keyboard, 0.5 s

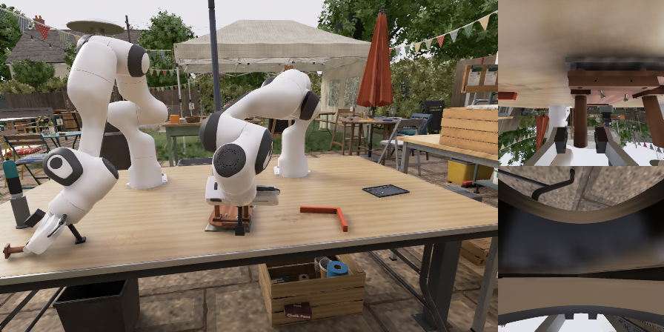R -590 357 617, -68 64 -35, 46 0 -89, 14. L -21 303 724, 8 66 75, -99 0 10, 30. Camera 380, -1 25 97, 100 3 0

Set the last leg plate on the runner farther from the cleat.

R> d9 r43 w34 x14 L> d27 r43 s3 q3 l3 x19
